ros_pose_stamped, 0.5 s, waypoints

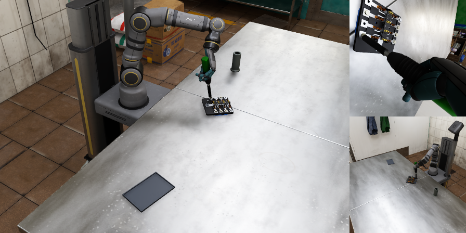R 387 31 142, -49 -56 -66, 87 -39 -31, 0, tips 14 51 98, 19 56 103, 4 33 99. Base. Camera 994 -1151 949, -41 68 -61, 85 53 1
pose: {position: {x: 0.3871, y: 0.0308, z: 0.1425}, orientation: {x: 0.731, y: 0.546, z: -0.401, w: 0.086}}
gripper: {position: 0.0000}
thumb: {thumb_x: 0.0144, thumb_y: 0.0508, thumb_z: 0.0979}
index: {index_x: 0.0186, index_y: 0.0564, index_z: 0.1034}
middle: {middle_x: 0.0041, middle_y: 0.0327, middle_z: 0.0987}
base: {forward: 0.0000, left: 0.0000, turn_left: 0.000}

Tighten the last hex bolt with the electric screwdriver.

pose: {position: {x: 0.3886, y: 0.0303, z: 0.1432}, orientation: {x: 0.731, y: 0.546, z: -0.399, w: 0.086}}
gripper: {position: 0.0005}
thumb: {thumb_x: 0.0137, thumb_y: 0.0698, thumb_z: 0.0848}
index: {index_x: 0.0179, index_y: 0.0484, index_z: 0.1014}
middle: {middle_x: 0.0031, middle_y: 0.0275, middle_z: 0.0956}
base: {forward: 0.0002, left: -0.0006, turn_left: 0.000}
